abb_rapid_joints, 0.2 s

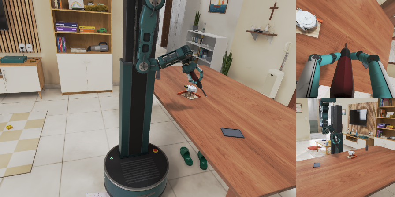R joints -80 -11 127 35 -88 73, 89 354 208, 17 59 -79, 98 -4 19, 25, tips 0 -22 149, 17 10 149, -18 10 148. Torso joints 789. Base. Camera 1091 -374 627, -84 33 -44, 33 94 8
MoveAbsJ [-80.0,-11.3,126.9,35.0,-88.3,73.2], vmax, fine, tool0;
g_MoveTo 25.5;
Set_thumb [0.0,-22.3,149.0];
Set_index [17.3,10.0,148.8];
Set_middle [-18.1,10.4,148.5];
Set_torso [789.5];
Set_base [0.0,0.0,0.0];

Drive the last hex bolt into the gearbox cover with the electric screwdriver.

MoveAbsJ [-90.0,-3.1,128.4,30.8,-94.2,97.0], vmax, fine, tool0;
g_MoveTo 10.5;
Set_thumb [-1.0,7.7,130.1];
Set_index [0.3,-15.0,132.8];
Set_middle [1.9,-13.6,131.0];
Set_base [0.1,0.0,0.0];
